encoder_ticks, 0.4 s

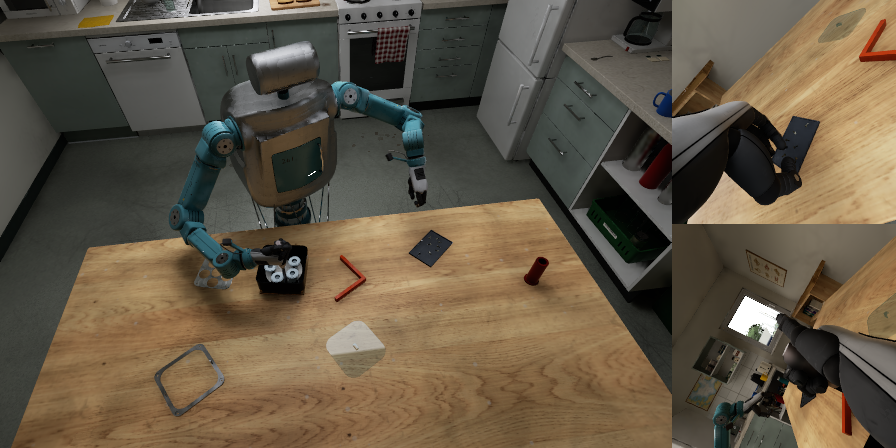R joints 13 41 -7 102 140 -53 16, 456 -189 1002, -23 92 31, 96 27 -9, 0, tips 66 95 79, 21 30 69, 5 31 60. L joints 32 58 -19 125 52 -78 26, 479 289 900, 0 0 -100, -96 26 0, 6, tips 18 -32 107, 18 -62 108, 7 -44 74. Torso joints 252. Base. Camera 1187 -458 1902, -58 34 -75, 53 85 -3
2197,2519,1968,3205,3644,1446,2227,0,66,95,79,21,30,69,5,31,60,2413,2705,1828,3473,2637,1158,2346,6,18,-32,107,18,-62,108,7,-44,74,252,0,0,2048

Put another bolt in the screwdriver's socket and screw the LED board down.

2192,2511,1965,3201,3639,1443,2216,0,65,96,80,21,32,65,5,35,57,2413,2705,1828,3473,2638,1158,2345,5,18,-32,107,18,-62,108,7,-44,74,252,0,0,2048
